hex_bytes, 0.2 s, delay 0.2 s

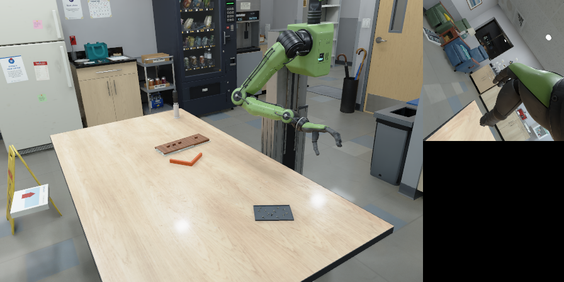R 473 591 1248, 23 74 -63, 77 -53 -35, 83, tips 15 -2 124, 21 96 126, 4 96 125, -12 97 122. Base. Camera 778, -2 40 92, 100 4 0

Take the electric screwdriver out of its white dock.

7F27FA83281980780620E80080080080080080080080080080080080070D8007FC
